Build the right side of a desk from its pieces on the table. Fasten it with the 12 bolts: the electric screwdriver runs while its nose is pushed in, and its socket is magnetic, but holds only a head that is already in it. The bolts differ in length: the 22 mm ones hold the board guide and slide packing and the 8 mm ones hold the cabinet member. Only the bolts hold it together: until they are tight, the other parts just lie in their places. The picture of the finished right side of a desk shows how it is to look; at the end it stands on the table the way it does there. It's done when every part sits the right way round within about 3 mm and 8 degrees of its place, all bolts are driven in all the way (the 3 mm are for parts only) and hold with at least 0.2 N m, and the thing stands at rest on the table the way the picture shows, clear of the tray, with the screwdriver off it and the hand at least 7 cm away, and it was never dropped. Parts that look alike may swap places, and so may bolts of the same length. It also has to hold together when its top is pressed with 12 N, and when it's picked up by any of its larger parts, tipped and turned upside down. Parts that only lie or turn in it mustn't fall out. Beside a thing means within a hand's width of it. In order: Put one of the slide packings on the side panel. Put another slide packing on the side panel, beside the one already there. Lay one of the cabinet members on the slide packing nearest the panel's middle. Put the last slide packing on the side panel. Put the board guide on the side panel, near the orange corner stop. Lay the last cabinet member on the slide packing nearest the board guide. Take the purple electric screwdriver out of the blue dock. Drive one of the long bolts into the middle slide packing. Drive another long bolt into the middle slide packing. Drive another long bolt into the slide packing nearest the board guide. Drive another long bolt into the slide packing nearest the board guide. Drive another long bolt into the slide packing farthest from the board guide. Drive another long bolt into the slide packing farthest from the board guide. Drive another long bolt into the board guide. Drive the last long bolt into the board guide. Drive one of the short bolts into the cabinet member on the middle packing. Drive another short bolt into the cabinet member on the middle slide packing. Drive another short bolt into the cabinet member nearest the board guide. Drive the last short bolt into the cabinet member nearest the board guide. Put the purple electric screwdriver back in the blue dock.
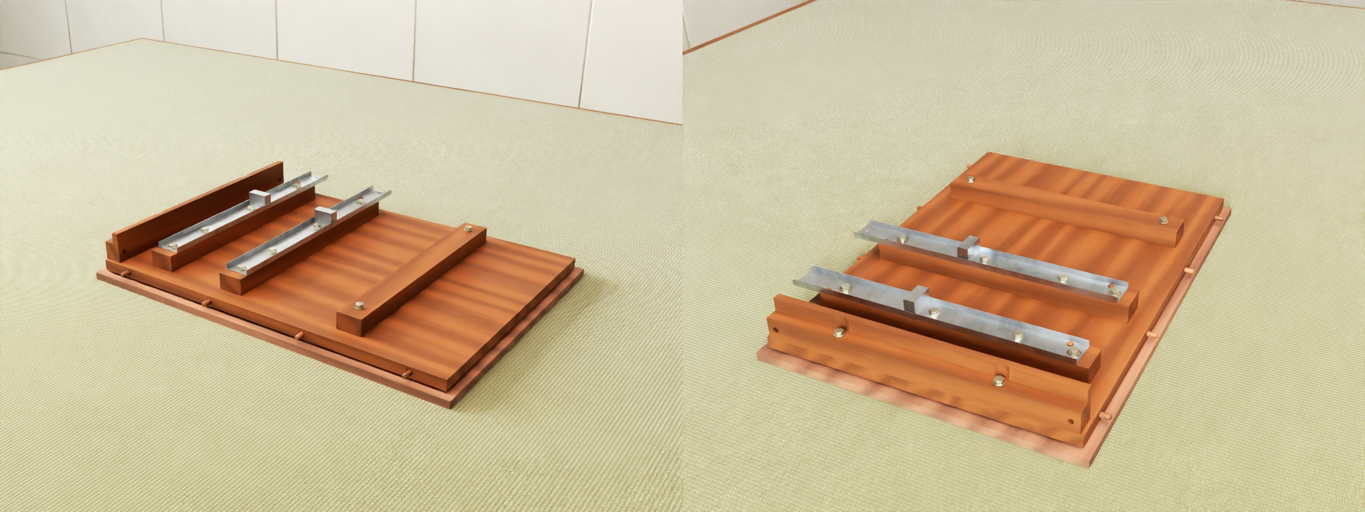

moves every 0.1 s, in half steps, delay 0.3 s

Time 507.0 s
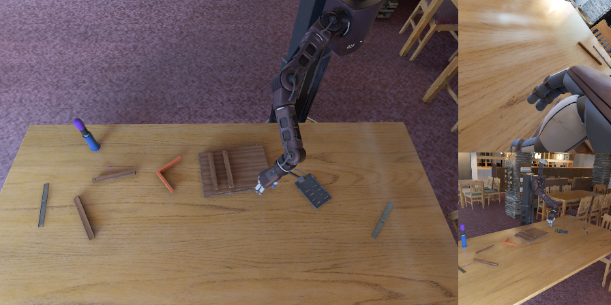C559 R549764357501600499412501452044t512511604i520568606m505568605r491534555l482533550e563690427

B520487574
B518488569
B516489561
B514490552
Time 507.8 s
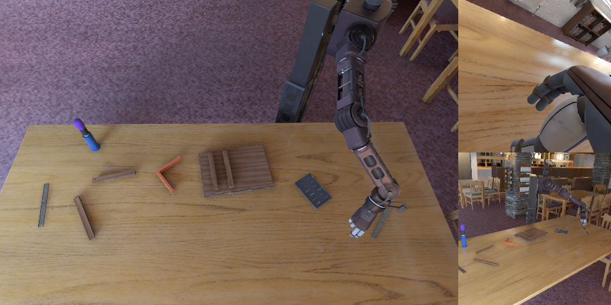C559 R628764324501600500439501421044t512511604i520568606m505568605r491534555l482533550e610690394

hold
hold
hold
hold
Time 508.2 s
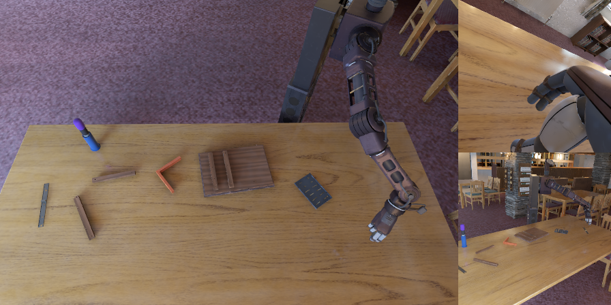C559 R638764322501600500443501418044t512511604i520568606m505568605r491534555l482533550e615690392

hold
hold
hold
hold
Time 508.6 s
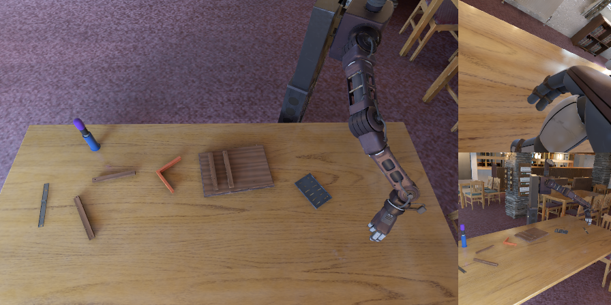C559 R638764322501600500443501418044t512511604i520568606m505568605r491534555l482533550e615690392

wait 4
Rt500496501i499505501m500493498
Rt500489501i497513501m499481487
Rt500483500i495517499m499473472
Rt501484498i495515497m500478463
Rt500490498m501489476
Ri498503499
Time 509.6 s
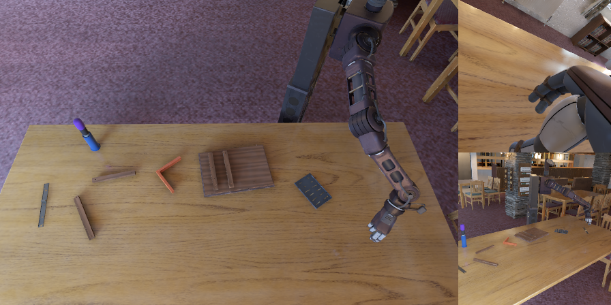C559 R638764322501600500443501418050t512503605i518578607m504553596r491534555l482533550e615690392

Rt500498499m501499495
Rm500500496
hold
hold
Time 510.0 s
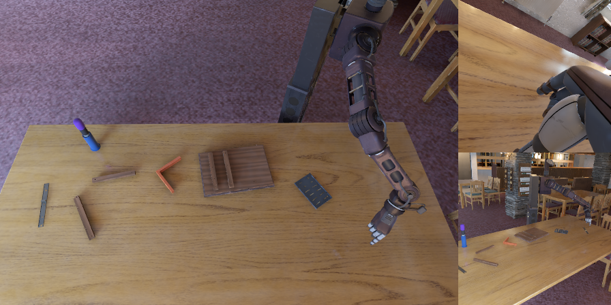C559 R638764322501600500443501418060t512490603i513589604m505536566r491534555l482533550e615690392

hold
R510500508
R538506523502500496500
R583514549506500494500e534496497
R621518578508498492500e556488495
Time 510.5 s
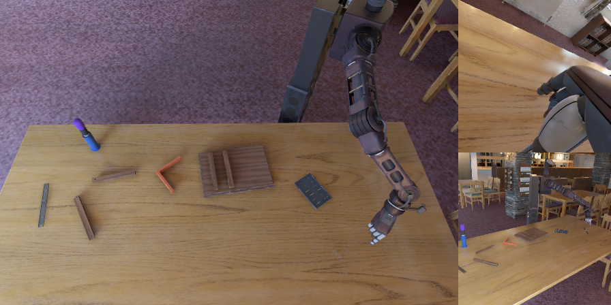C559 R638764322501600500443501418060t513490603i513589604m505536563r491534555l482533550e615690392

R646514604508500494500e572478497
R642506620e580470499
R618494622502504502500e580460503
R582480611498506506500e574452507
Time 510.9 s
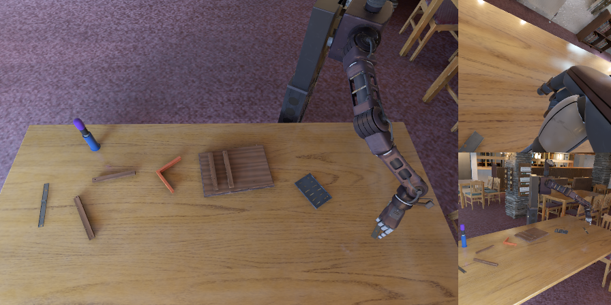C559 R656767333506600503443506418060t513490603i513589604m505536563r491534555l482533550e624688391

R549474589494506508500e562450509
R525476564492506508500e546458509
R509486536
R500492516498502502500
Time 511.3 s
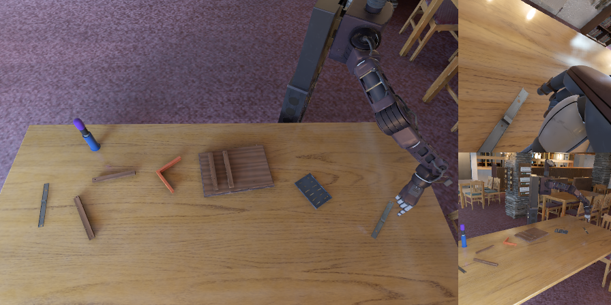C559 R677765355505600503441505419060t513490603i513589604m505536563r491534555l482533550e638679392

hold
hold
hold
hold
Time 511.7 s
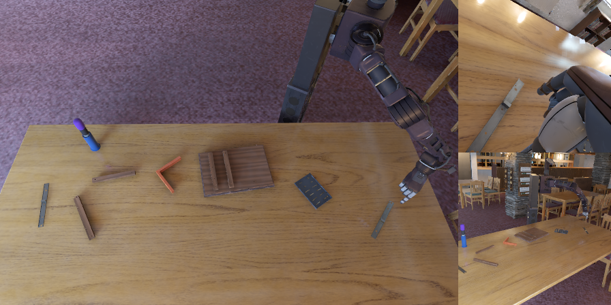C559 R678763361502600500439501421060t513490603i513589604m505536563r491534555l482533550e641676393

Rt500502501i500498501
hold
Rt500505501i500497501
Rt500506501i500496501
R500498504t500505501i500495501
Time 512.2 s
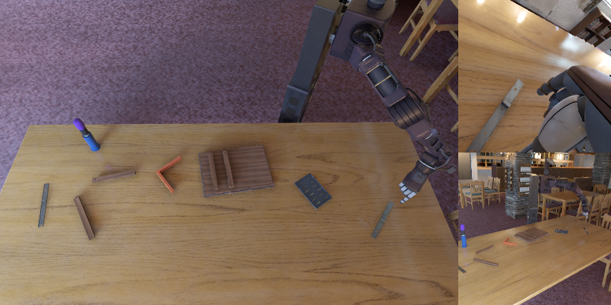C559 R678763361502600500439501421058t513491604i513587605m505536563r491534555l482533550e641676393

Rt500512502i500488502m500500498r500500499l500500499
Rt500521502i500480502m500500497r500500497l500500498
Rt501521500i501479500
Rt501524498i501477498m500500497r500500498l501500498
Rt500491498i499509498m500500502r500500502l500500502
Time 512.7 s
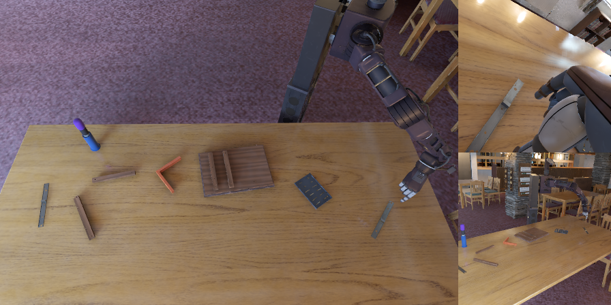C559 R678763361502600500439501421042t513502606i513576607m505536561r491534555l482533549e641676393

Rm500500502r500500502l500500502
hold
Rm500500502r500500501l500500501
hold
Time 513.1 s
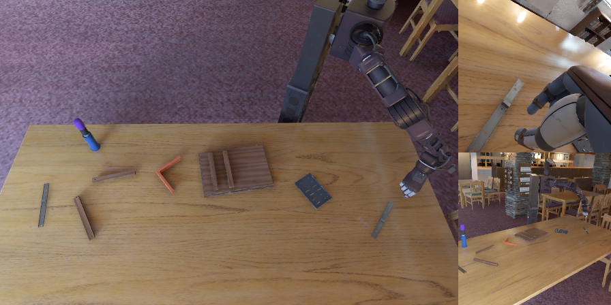C559 R678763361502600500439501421022t513516605i513564606m505536560r492534554l482533549e641676393

Rm500500501
R500498504t500505500i500497500
Rt500506500i500495500
hold
Rt500507500i500492500
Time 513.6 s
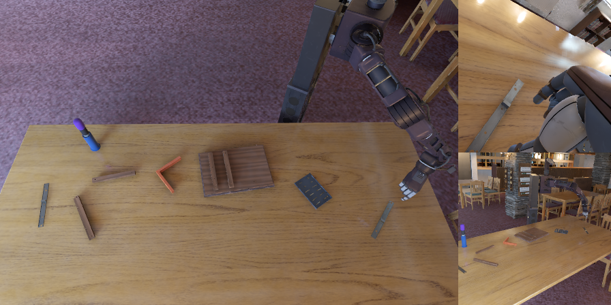C559 R678763361502600500439501421037t513505604i512573605m505536563r492534555l482533550e641676393

Rt500502500i500497500
Rt500513498i501487498m500500498r500500499l500500499
Rt502526493i503475493m500500497r500500497l500500498
Rt503536487i505466486
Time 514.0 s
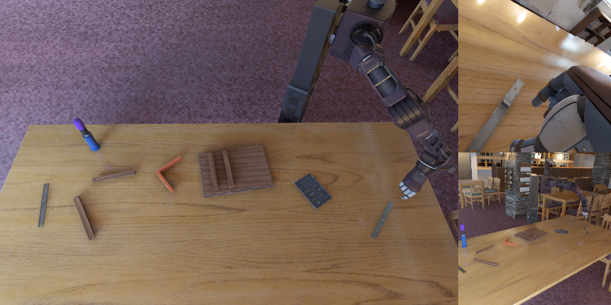C559 R678763361502600500439501421026t513513604i512566605m505536563r492534555l482533550e641676393

Rt503527489i504475489m500500497r500500498l501500498
Rt498487505i497514506m500500502r500500503l500500502
R500498504t499486505m500500502r500501503l500500502
Ri498512504r500500502
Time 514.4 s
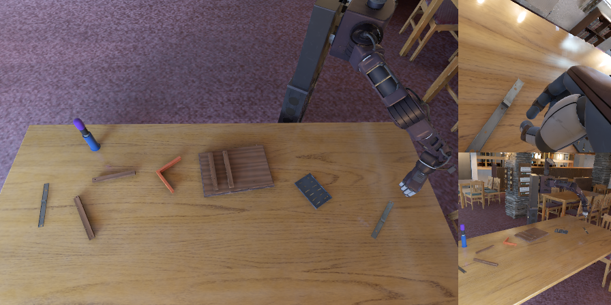C559 R678763361502600500439501421000t514536599i515543600m505536559r492534552l482533548e641676393

Rm500500502
Rm500500501
R500498502
hold
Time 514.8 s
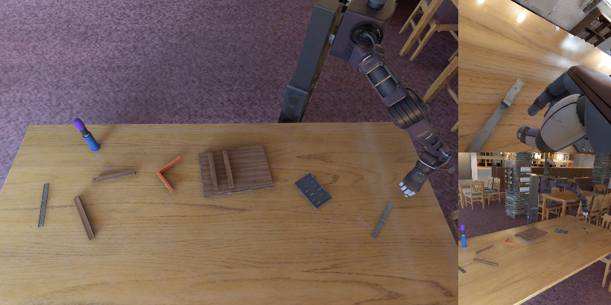C559 R678763361502600500439501421011t513523604i513556605m505536562r492534555l482533550e641676393

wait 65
R498502500
R494510494
R488522484500502500500
R480538474
R471554464t500501500e494546502
R463568455e490564506
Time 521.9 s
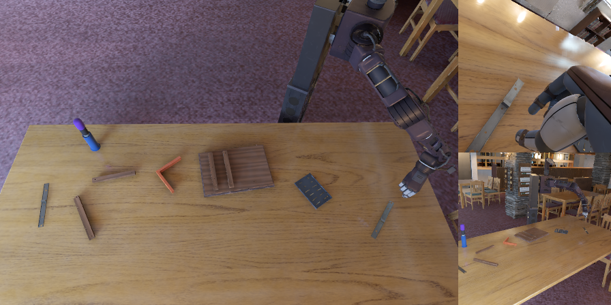C559 R678764360502600500439501421012t512522604i513556605m505536562r492534555l482533550e641678393

R459574451498502500500e492576510
R461576451
R467574458i500499500
R475568466498500500500
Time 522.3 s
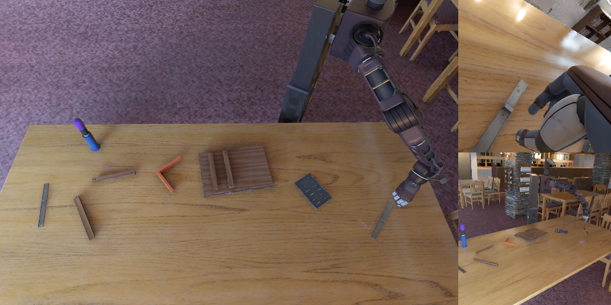C559 R672775352501600500438501421011t513523604i513556605m505536562r492534555l482533550e640689394

R484560478
R492544490
R496530498
R498518502
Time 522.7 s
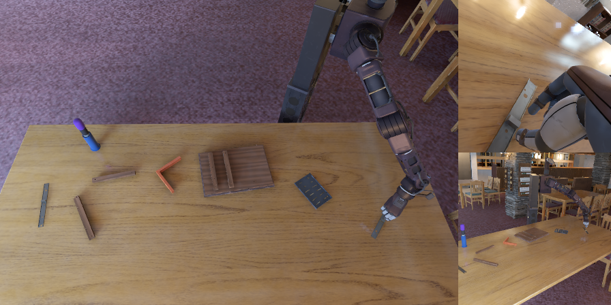C559 R666790344501600500438501422011t513523604i513555605m505536562r492534555l482533550e644702399

R500508504
R500502502500500500500
hold
hold
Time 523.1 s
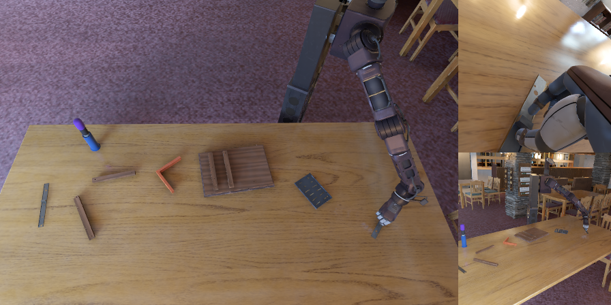C559 R665796343501600500438500422011t513523604i513555605m505536562r492534555l482533550e647708403

hold
hold
hold
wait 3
R498502504
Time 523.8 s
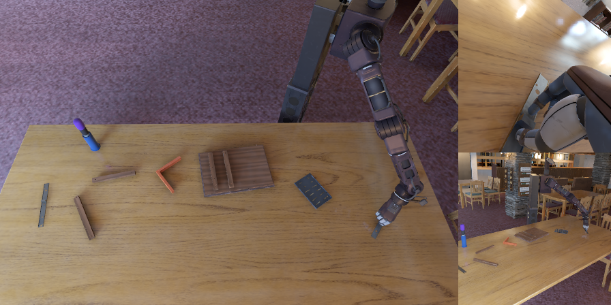C559 R666796343501600500438501422011t513523604i513555605m505536562r492534555l482533550e647709403

R498504504
R500506504
R500498502
Ri500501500
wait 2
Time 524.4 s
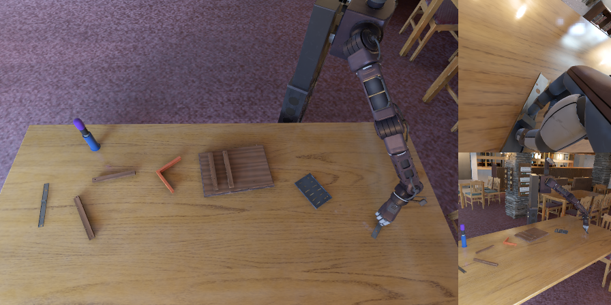C559 R666796344501600500438500422010t512523604i513556605m505536562r492534555l482533550e647709404

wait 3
R500496504
Rt500505500i500496500
R498496502
Rt500505500i500495500
Rt500504500i500495500
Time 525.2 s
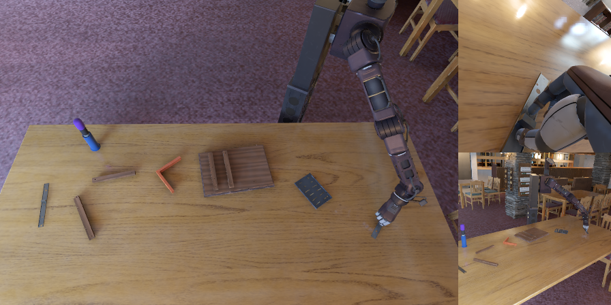C559 R666796344501600500438501422010t512523604i513556605m505536562r492534555l482533550e647709403

Rt500504500i500495500
Rt500505500i501495500
Rt500499500i501495500
Rt500502499i500497499
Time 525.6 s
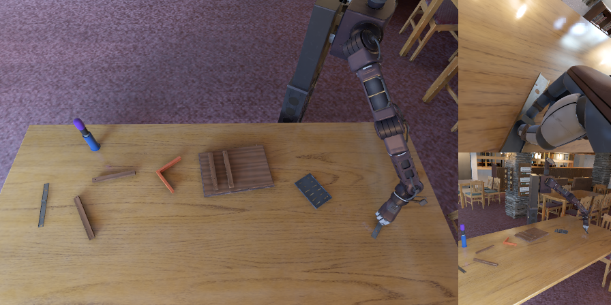C559 R665796343501600500438501422002t513529605i513550606m505536562r492534555l482533550e647709403

Rm500500499r500500499l500500499
Rt500504499i500499499
Rt500503499m500500498
Rl500500499
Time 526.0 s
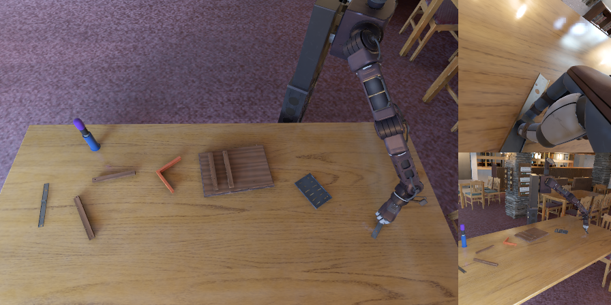C559 R665796343501600500438501422000t512529605i513547606m505536562r492534555l482533550e647709403

Rr500501499
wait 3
Rt501502500
hold
R500496502
R500492502
R500480502
R498466502
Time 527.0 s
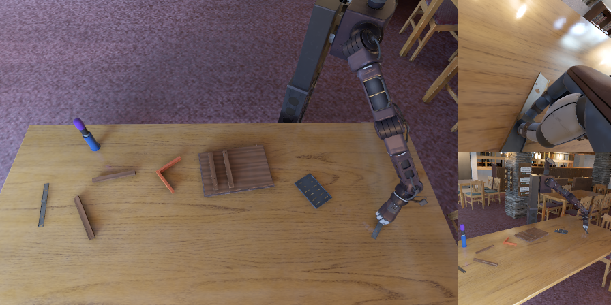C559 R665796343501600500438501422000t513530605i513548606m505536560r492534553l482533548e647709403

R498450502
R498440504t500503499
R500444504
R500454504
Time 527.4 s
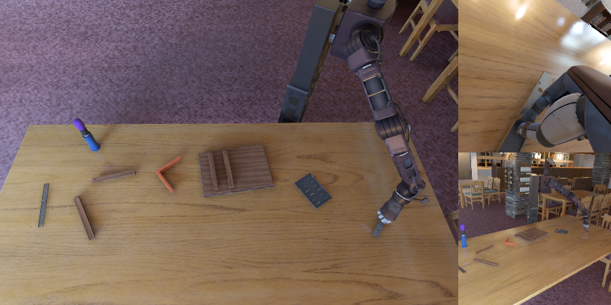C559 R665790343501600500438500422000t513530605i513548606m505536560r492534553l482533548e643702399

R500472502t500502499
R500486502
hold
hold
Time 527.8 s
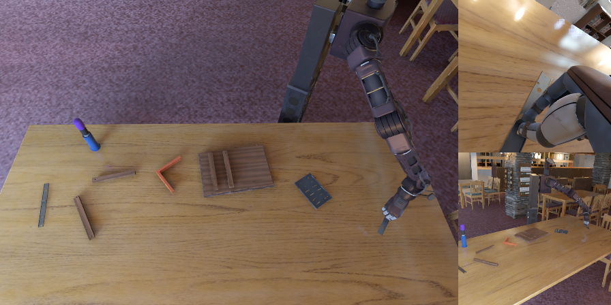C559 R665782343501600500438500422000t513530604i513548606m505536560r492534553l482533548e639695395

hold
hold
B499499500
B495497500
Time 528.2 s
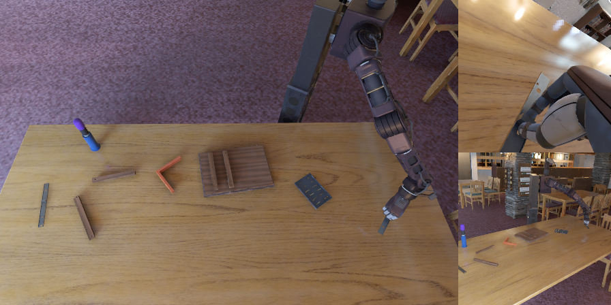C559 R666781343501600500438500422000t513530604i513548606m505536560r492534553l482533548e638694395

B489494500
B482490501
B476486501
Ri501497499 B470482501
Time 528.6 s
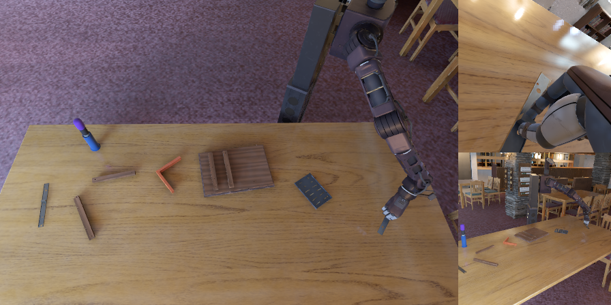C559 R664782343501600500438500422000t513530604i513548606m505536560r492534553l482533548e636694395

B465479501
Ri500498499 B460476502
B455473502
B451471502
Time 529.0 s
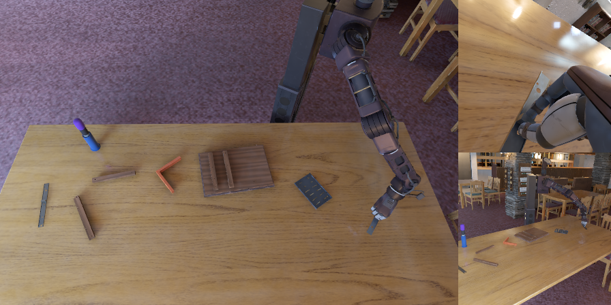C559 R650781343501600500438500422000t513529604i514547605m505536560r492534553l482533548e622694395

B447469502
B443466502
B440464502
B439463502
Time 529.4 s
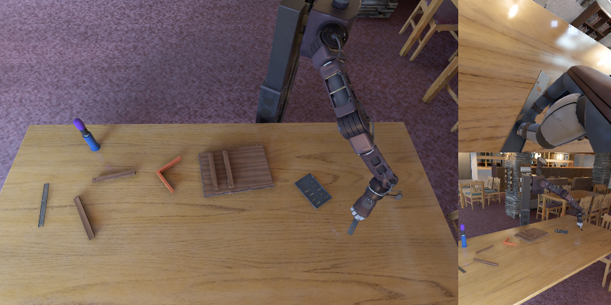C559 R624781343501600500439500421000t513529604i513547605m505536560r492534553l482533548e599694394

B436462502
B436462502
B436462502
B436462502
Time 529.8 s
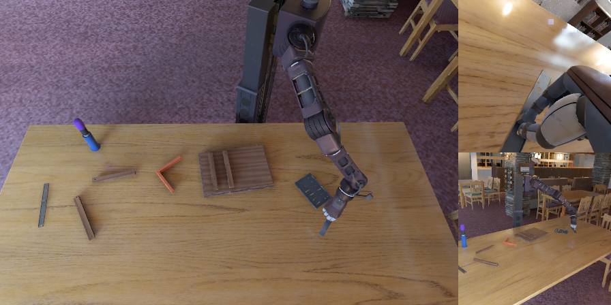C559 R598781342501600500439501421000t513529604i513547605m505536560r492534553l482533548e570694393

B437463502
B440465502
B441465502
B444467502
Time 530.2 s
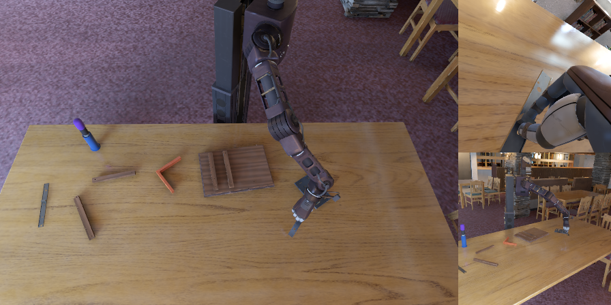C559 R567781341501600500439501420000t513529604i513547605m505536560r492534553l482533548e539694392

B448469502
B453472502
B456474502
B461477502
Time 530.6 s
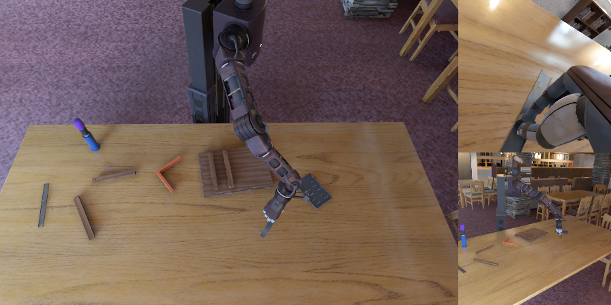C559 R540781340501600500440501420000t513529604i513547605m505536560r492534553l482533548e512694391

B467480501
B472483501
B478487501
B484491500
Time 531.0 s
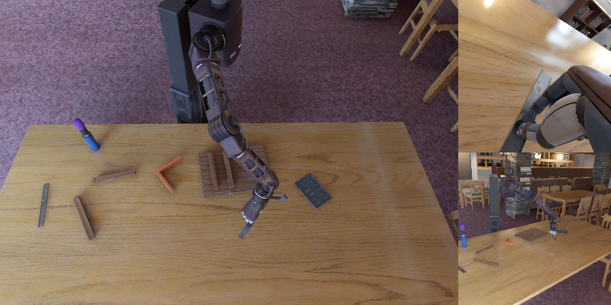C559 R522781340501600500440501420000t513529604i513547605m505536560r492534553l482533548e493694390

B491495500
hold
hold
hold
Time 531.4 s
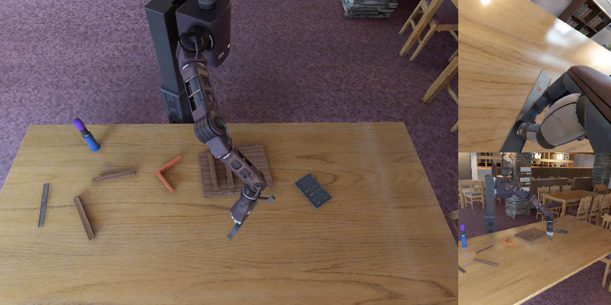C559 R514781339501600500440501420000t513529604i513547605m505536560r492534553l482533548e485694390

hold
hold
hold
hold
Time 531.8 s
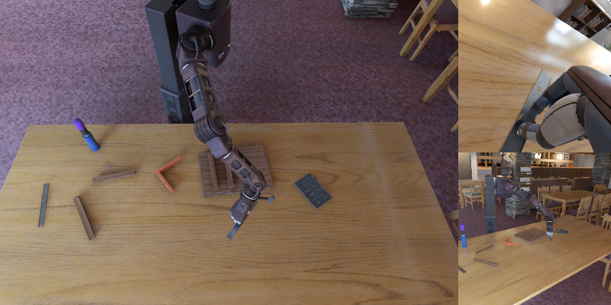C559 R514781339501600500440500420000t513529604i513547605m505536560r492534553l482533548e485694390

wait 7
Re492504494
hold
hold
hold
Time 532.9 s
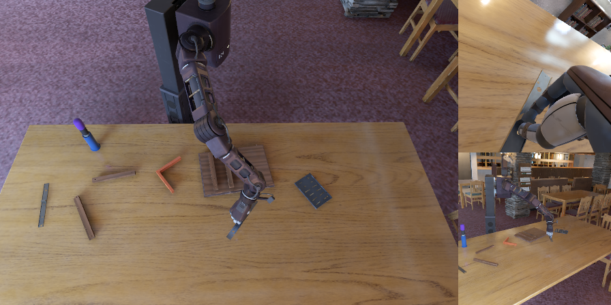C559 R514781339501600500440501420000t513529604i513547605m505536560r492534553l482533548e485695390

hold
hold
hold
hold
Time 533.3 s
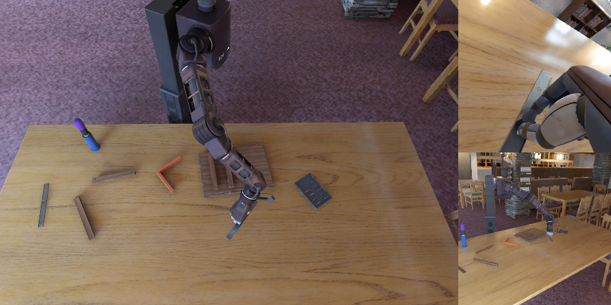C559 R514781339501600500440501420000t513529604i513547605m505536560r492534553l482533548e484695389

hold
hold
hold
hold
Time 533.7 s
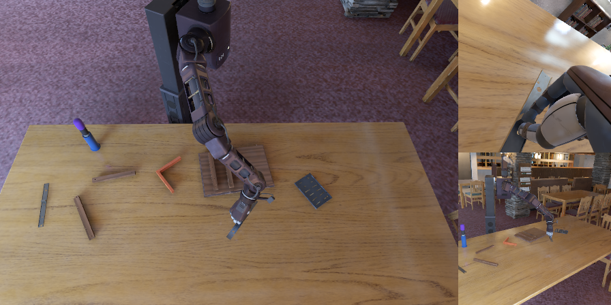C559 R514781339501600500440501420000t513529604i513547605m505536560r492534553l482533548e484695389

hold
R500496504502498500500
R498496506504494502500
R498494510508488506500
R498492514514482508500
R498488516518478510500
R496488518522474512500
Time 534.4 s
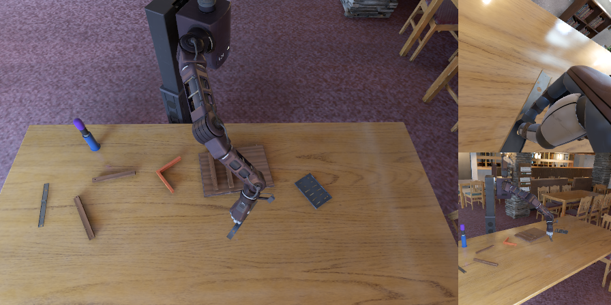C559 R514781340499600503444502417000t513529604i513547605m505536560r492534553l482533548e484694389

R496486520522472512500
R498486522524470512500
R498488520524470512500
R498488522524470514500
